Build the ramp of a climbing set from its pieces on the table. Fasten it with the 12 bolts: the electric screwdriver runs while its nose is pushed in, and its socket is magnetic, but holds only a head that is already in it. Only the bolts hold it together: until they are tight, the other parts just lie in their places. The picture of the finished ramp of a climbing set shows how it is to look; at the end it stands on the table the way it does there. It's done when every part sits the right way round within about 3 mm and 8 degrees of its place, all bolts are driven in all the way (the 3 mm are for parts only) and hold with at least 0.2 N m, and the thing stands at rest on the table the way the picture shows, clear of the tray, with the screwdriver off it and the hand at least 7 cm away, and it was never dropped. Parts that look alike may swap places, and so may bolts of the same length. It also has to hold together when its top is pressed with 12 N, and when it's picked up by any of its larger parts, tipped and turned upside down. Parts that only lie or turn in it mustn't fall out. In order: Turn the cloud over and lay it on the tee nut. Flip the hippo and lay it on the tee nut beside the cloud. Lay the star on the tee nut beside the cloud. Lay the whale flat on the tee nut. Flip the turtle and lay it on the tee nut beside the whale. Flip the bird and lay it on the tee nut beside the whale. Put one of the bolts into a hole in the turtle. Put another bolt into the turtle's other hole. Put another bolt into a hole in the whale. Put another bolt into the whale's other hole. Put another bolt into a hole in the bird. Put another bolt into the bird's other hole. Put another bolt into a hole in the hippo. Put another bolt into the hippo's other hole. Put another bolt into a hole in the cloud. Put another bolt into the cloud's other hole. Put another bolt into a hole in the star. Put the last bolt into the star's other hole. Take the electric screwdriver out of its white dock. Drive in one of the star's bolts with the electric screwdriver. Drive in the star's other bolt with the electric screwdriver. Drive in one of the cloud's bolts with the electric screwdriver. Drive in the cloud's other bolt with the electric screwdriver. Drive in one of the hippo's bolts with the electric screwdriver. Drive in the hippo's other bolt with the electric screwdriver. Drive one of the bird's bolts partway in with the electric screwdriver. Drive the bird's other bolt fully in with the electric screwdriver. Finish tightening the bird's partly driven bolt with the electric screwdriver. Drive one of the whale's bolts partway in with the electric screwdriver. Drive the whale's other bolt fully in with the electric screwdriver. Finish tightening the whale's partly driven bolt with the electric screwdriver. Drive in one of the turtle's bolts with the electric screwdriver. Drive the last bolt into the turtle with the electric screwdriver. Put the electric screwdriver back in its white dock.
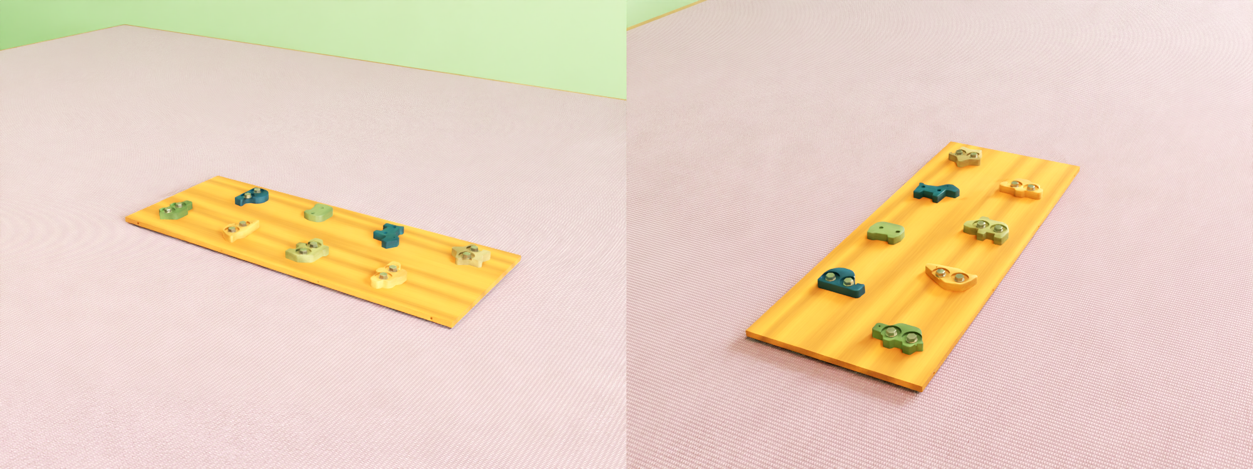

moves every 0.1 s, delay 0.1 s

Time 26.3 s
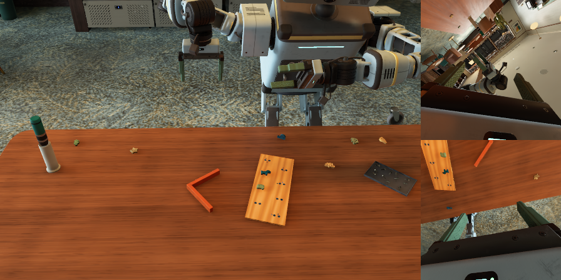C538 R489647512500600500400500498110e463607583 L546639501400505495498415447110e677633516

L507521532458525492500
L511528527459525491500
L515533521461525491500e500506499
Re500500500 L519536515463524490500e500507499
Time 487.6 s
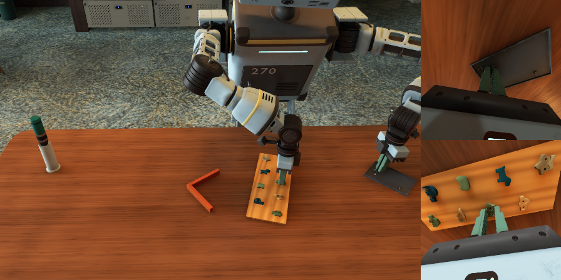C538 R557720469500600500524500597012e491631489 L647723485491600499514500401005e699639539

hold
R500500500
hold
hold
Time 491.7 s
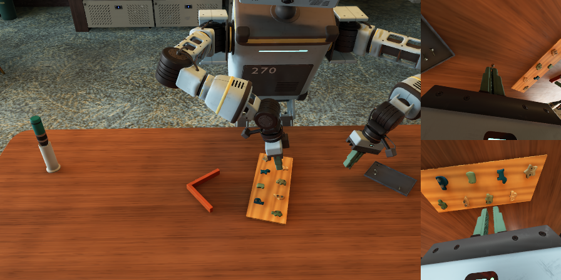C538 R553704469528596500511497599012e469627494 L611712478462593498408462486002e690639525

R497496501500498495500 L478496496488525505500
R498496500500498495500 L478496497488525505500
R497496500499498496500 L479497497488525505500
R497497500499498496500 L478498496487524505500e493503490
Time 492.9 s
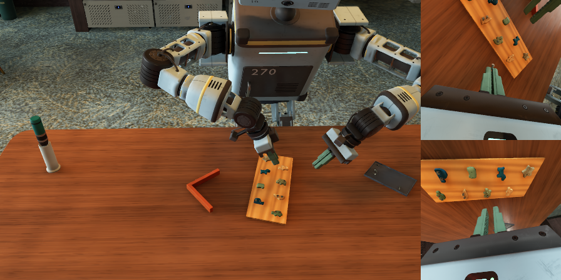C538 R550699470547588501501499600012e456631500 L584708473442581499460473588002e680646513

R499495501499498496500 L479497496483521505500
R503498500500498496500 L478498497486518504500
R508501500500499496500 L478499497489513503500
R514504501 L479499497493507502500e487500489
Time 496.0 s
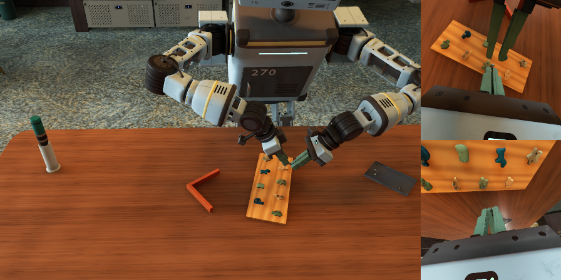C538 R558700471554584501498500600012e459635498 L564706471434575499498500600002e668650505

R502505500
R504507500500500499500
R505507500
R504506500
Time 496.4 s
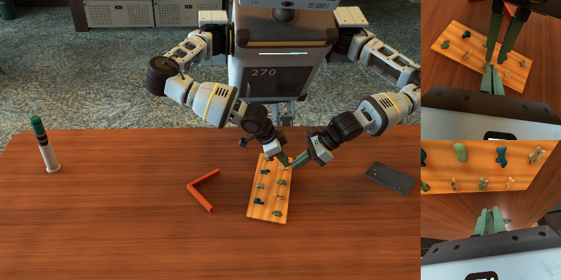C538 R559702471555583501498500600012e460636497 L564706471434575499498500600002e668650505

R503504500
R502502500
hold
hold
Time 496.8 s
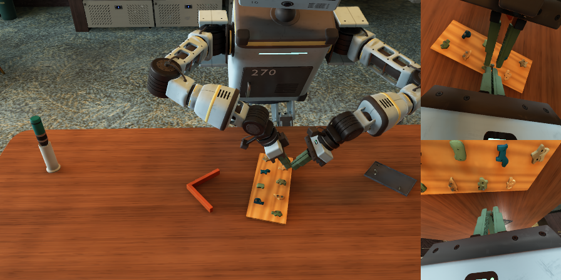C538 R561704471555583501498500600012e461637497 L564706471434575499498500600002e668650505

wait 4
R500500500501499500488
hold
R500500500500500500500
hold
hold
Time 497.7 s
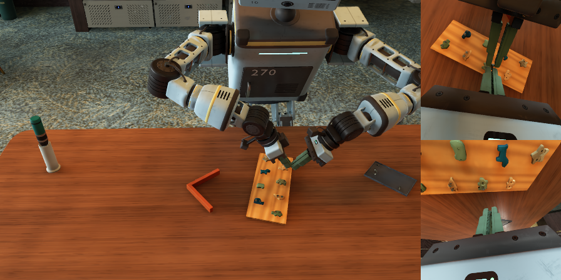C538 R561704471555583502497500600006e461637497 L564706471434575499498500600002e668650505

hold
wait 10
L500500500500500500515
L500500500500500500508
hold
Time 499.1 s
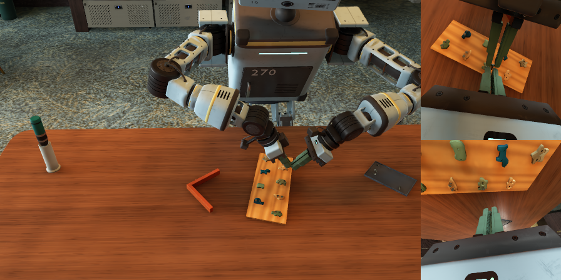C538 R561704471555583502498500600006e461637497 L564706471434575499498500600010e668650505

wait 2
R499500500 L501500500
R498499500 L502500500
R496495499 L506500500
R493491499500501502500 L511501501
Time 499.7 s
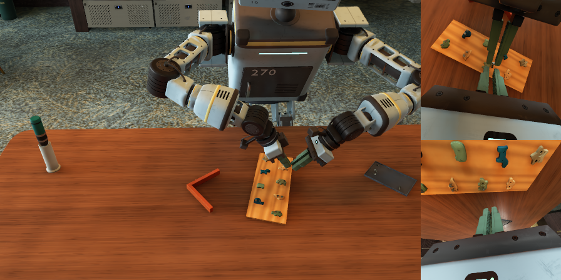C538 R560703471555583502498500600006e461637497 L565706471434575499498500600010e669650505

R492494500501503507500 L519501502498502498500
R491501501503505513500 L526501503496505496505
R491510501503507519500 L534502504492509493500
R491517501503510524500 L539503505489513490497
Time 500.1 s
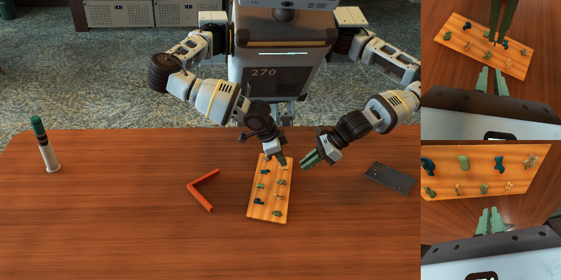C538 R556702471543590501504497600006e462632497 L574707471437578498503505600015e674650509

R492519501502511525500e542481488 L542502507488516488500e518486515
R493519501501510525500 L545502507488518486500
R495514501500508520500 L544502507488520485500
R497510501500506513500 L543503507489520485500
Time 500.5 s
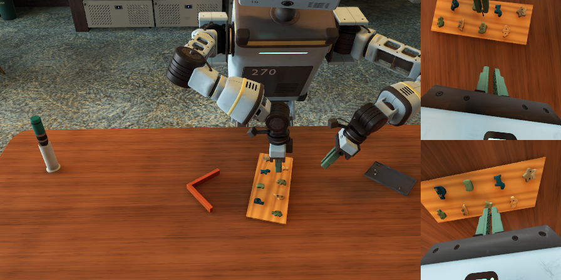C538 R553711471509600501520498598006e478625492 L593707474452588496530520593011e682645516

R498505500500503506500 L543502506490520486500
R499502500500501502500 L543503506491521486500
L543503507492521485500e512490515
L544503506494521485500
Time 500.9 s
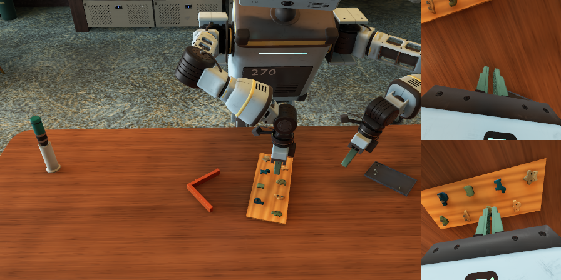C538 R552712471500600500524500597006e485625490 L612709477470595494561524575011e689642523

L545502506495522485500
R500499500 L545502505495522485500
L543504505496521485500
L540505506498519486500e508496514
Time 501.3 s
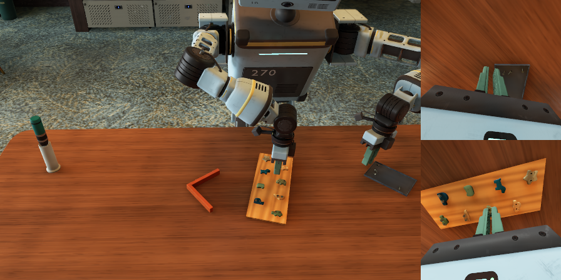C538 R552712471500600500524500597006e485625490 L632710479490599492586512549011e694639531

L531509504499515490500
L520514502500510493500
L511516501500505496500
L503514500
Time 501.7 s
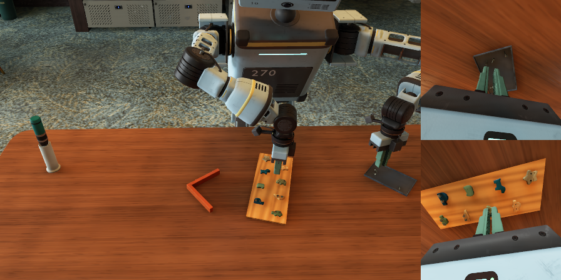C538 R552712471500600500524500597006e485625490 L644715480502600492595501531011e697639535

L500508500
L499503501
hold
L500500500
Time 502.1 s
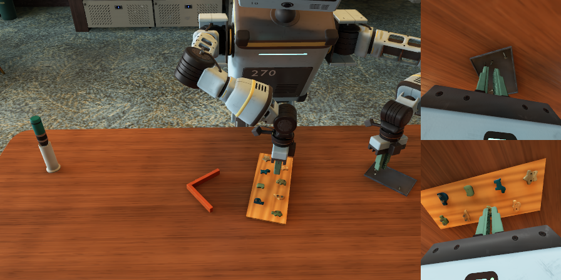C538 R552712471500600500524500597006e485625490 L644717481502600492595500530011e697640535

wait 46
R500501499 L500501501501501502500
R501504498 L499502503501503505500
R503508497 L498504505502505508500
R504510496 L497507507503507511500
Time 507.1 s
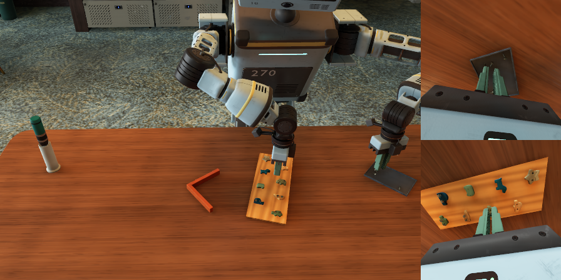C538 R553713471500600500524500597006e485626490 L643718481497600493596505527011e698640536

R503510496 L498508506502506510500
R501509497 L498508503501503506500
R500507499 L499507501501501503500
R500505499 L500505501
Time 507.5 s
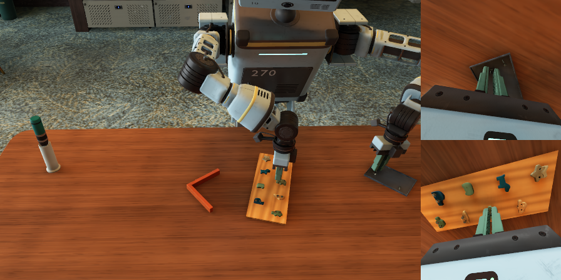C538 R553718469500600500524500597006e487629490 L643721483485599496597515521011e699642540

R500503500 L500503501
R500502500 L500502500
R500501500
R500501500
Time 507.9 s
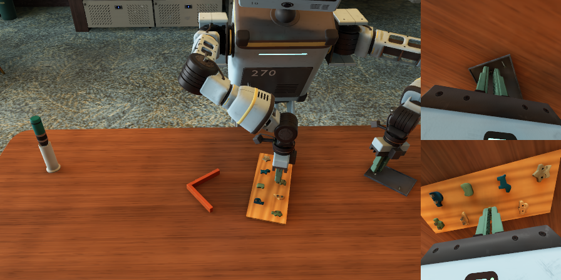C538 R554719469500600500524500597006e487630489 L643723484485599497596516521011e699643540

hold
hold
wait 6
R500501500
hold
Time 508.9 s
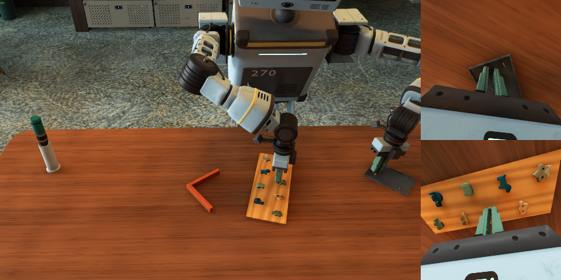C538 R554719469500600500524500597006e487630489 L643723484485599497596516521011e699643540

R500502500
R501502500
R500502500
R500501500
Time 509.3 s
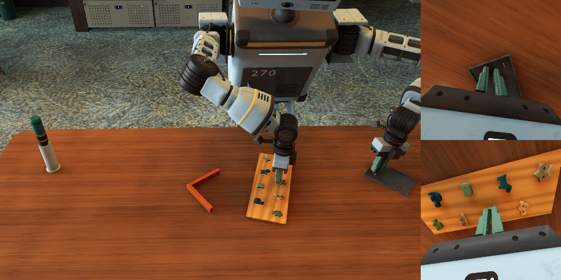C538 R554720469500600500524500597006e487630489 L643723484485599497597516521011e699643540

Re502496500
Le499497499
Re500499500
Le499497499
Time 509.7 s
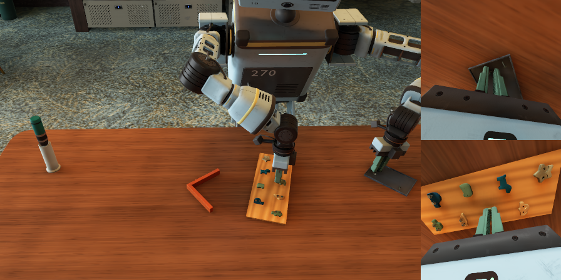C538 R554719469500600500524500597006e488629489 L643722483485599497597516521011e699643540

Re498504500
hold
hold
hold
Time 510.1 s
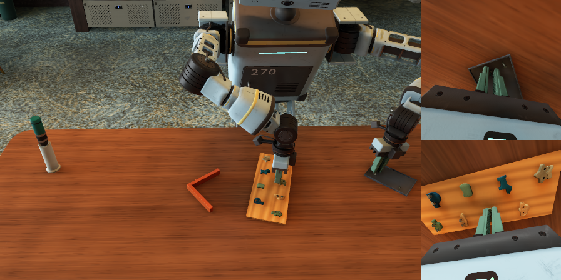C538 R554720469500600500524500597006e488630489 L643723484485599497597516521011e699642540

hold
hold
R500500500500500500515 L500500500500500500497
R500500500500500500506
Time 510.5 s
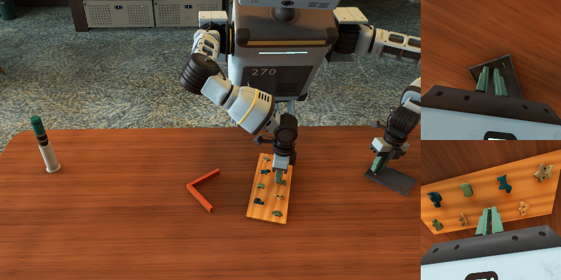C538 R554720469500600500524500597006e488630489 L643723484485599497597516521011e699642540

hold
L499501500500500500497
hold
hold
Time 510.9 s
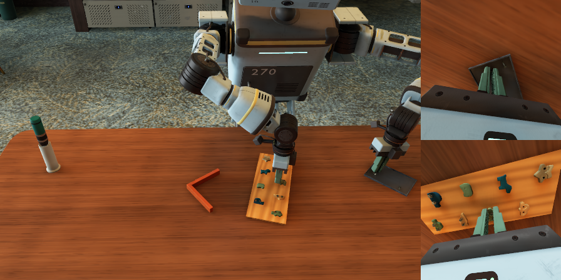C538 R554720469500600500524500597012e488630489 L643723484485599497597516521006e699642540

hold
hold
hold
R500499500
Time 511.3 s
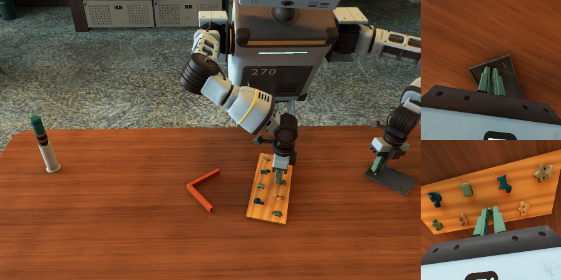C538 R554720469500600500524500597012e488630489 L643723484485599497597516521006e699642540

R500498500
R500496500
R500495500
R500495500
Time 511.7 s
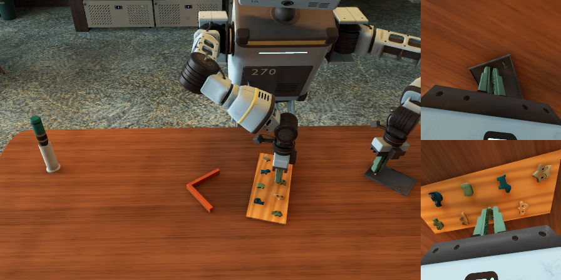C538 R554719469500600500524500597012e488629489 L642723484485599497597516521006e699642540

hold
hold
hold
hold
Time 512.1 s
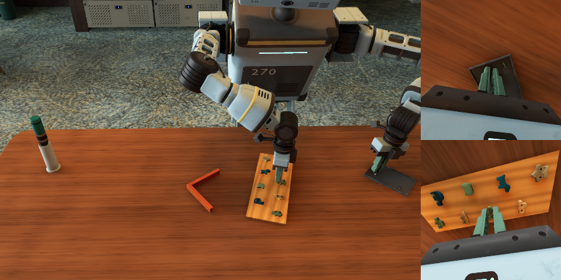C538 R554718469500600500524500597012e487628490 L642723484485599497597516521006e699642540

hold
hold
hold
hold
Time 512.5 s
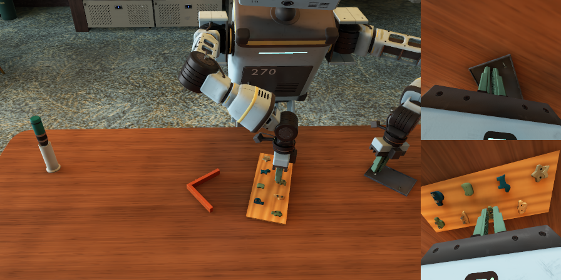C538 R554718469500600500524500597012e487628490 L642723484485599497597516521006e699642540

hold
hold
hold
hold
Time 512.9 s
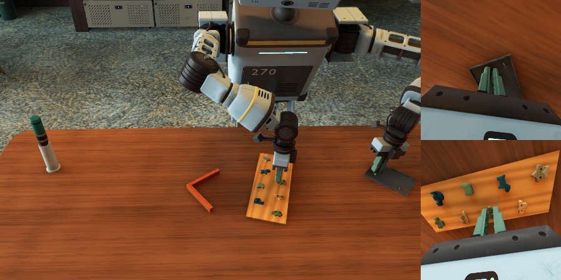C538 R554718469500600500524500597012e487628490 L642723484485599497597516521006e699642540

hold
hold
hold
hold
